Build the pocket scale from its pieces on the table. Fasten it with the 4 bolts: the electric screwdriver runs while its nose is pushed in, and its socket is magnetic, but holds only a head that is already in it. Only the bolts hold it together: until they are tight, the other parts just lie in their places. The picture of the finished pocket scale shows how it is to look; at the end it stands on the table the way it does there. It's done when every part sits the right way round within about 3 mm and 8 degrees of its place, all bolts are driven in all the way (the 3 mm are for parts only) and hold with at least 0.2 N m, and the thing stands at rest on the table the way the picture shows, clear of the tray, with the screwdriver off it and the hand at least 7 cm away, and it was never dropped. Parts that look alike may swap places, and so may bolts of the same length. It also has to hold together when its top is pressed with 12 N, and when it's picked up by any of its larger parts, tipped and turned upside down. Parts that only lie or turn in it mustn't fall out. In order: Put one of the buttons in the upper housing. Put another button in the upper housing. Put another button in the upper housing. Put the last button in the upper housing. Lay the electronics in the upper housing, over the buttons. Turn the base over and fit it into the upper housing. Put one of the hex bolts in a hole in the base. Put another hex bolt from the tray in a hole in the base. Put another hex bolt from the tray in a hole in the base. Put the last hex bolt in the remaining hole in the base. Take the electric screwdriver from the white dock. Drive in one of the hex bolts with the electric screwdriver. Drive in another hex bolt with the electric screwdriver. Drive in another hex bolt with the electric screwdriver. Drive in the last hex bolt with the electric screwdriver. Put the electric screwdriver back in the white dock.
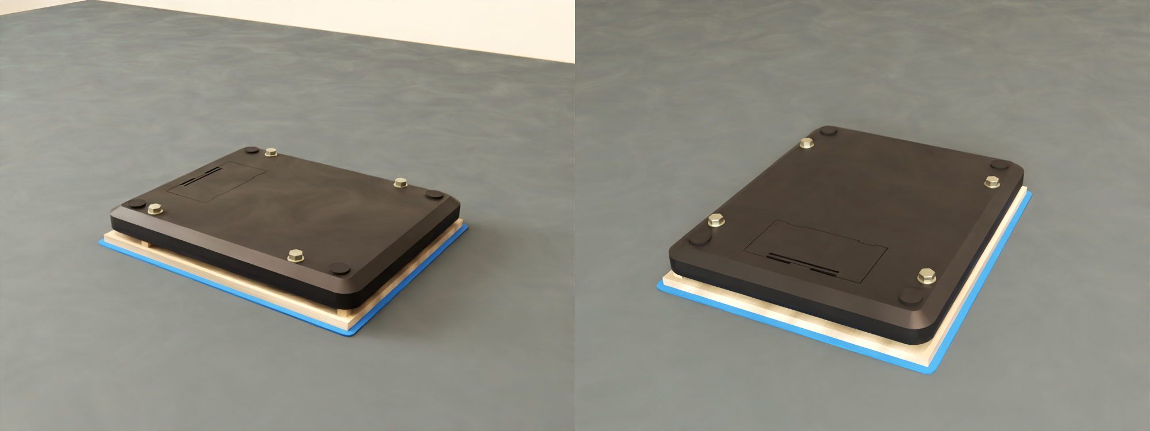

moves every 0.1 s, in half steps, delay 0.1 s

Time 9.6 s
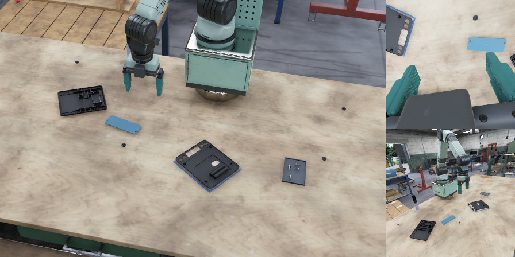C544 R470743548500600500402500520094e506636603

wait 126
R500502500
R494514501
R487530500500500500497
R477556500
R467578500
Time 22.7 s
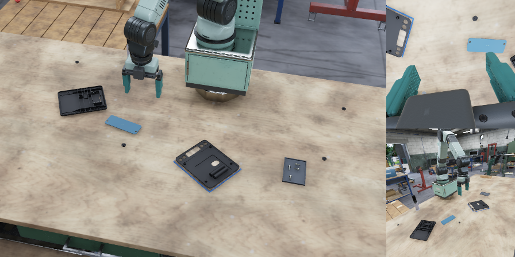C544 R469746548500600500402500519094e504637601

R463590502500500500497
R462596501
R457598500500500500497
R458596499
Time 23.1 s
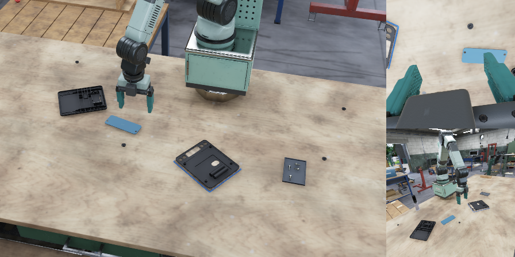C544 R462762548500600500402500519089e495646592

R457600500499500502497
R463598499
R464594501499500502497
R468584499
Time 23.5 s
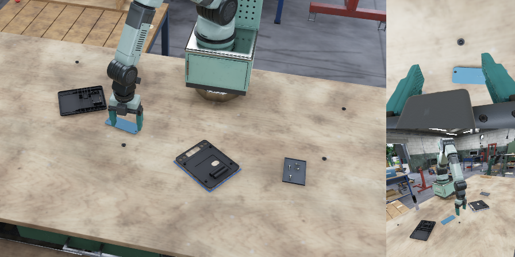C544 R453786548500600500402500519083e483661584

R481560498500500500497
R493540500
R500516500499500502497
R500504500
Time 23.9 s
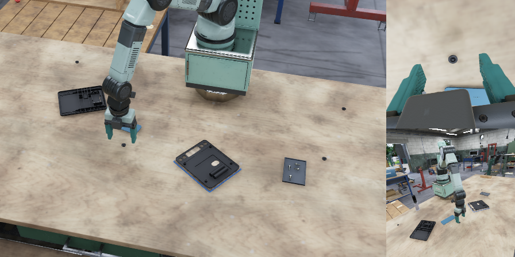C544 R448800548500600500402500519077e477672580

R500500500500500500497
hold
R500500500500500500497
hold
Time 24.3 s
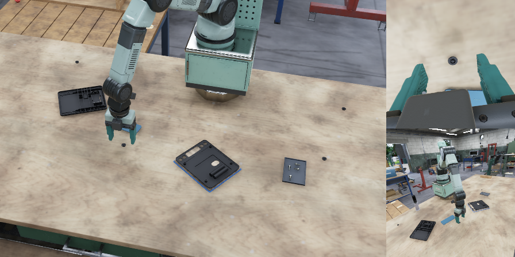C544 R448800548500600500402500519071e477672580

R500498500500500500497
hold
R500500500500500500497
hold
